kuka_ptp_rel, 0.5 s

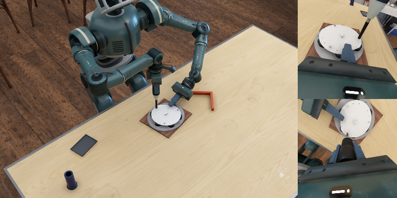R joints 92 21 -87 109 -87 92 34, 373 -19 175, 0 1 -100, 82 -57 0, 37. L joints 48 52 -81 102 -42 30 -89, 408 53 39, 9 -93 -37, -100 -9 0, 0. Torso joints 339. Base. Camera 1393 -872 1432, -55 44 -71, 64 77 -2

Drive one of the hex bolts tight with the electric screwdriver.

R: PTP_REL {A1 0.43, A2 0.00, A3 0.44, A4 -0.14, A5 0.55, A6 0.42, A7 -0.10}
R: GRIP(27.3)
